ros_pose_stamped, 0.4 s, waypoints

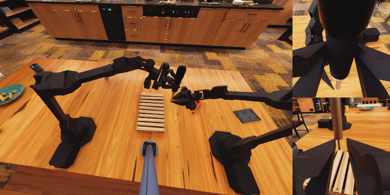R 245 -110 191, -27 96 -10, 96 27 -1, 14. L 238 -101 331, -19 -91 -36, -98 21 0, 29. Camera -87 8 659, 58 6 -81, 11 -99 0
right_pose: {position: {x: 0.2449, y: -0.1099, z: 0.1912}, orientation: {x: -0.451, y: -0.588, z: -0.405, w: 0.536}}
right_gripper: {position: 0.0138}
left_pose: {position: {x: 0.2378, y: -0.1006, z: 0.3314}, orientation: {x: 0.519, y: -0.642, z: 0.356, w: 0.438}}
left_gripper: {position: 0.0290}

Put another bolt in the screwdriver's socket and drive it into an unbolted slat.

right_pose: {position: {x: 0.2603, y: -0.1585, z: 0.1812}, orientation: {x: -0.451, y: -0.590, z: -0.402, w: 0.536}}
right_gripper: {position: 0.0139}
left_pose: {position: {x: 0.2196, y: -0.0725, z: 0.3364}, orientation: {x: 0.520, y: -0.640, z: 0.354, w: 0.440}}
left_gripper: {position: 0.0247}
